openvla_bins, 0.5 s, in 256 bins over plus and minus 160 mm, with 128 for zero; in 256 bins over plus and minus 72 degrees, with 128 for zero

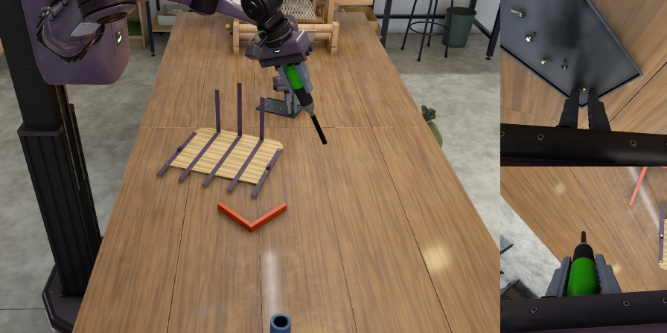R 110 -174 1149, 42 75 52, -79 1 61, 30. L 145 -198 1830, 8 95 31, 96 -16 25, 11. Base. Camera 1655, 0 -82 -57

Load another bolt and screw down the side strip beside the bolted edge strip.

128 128 128 128 128 128 0 129 130 128 128 128 128 47 128 128 128
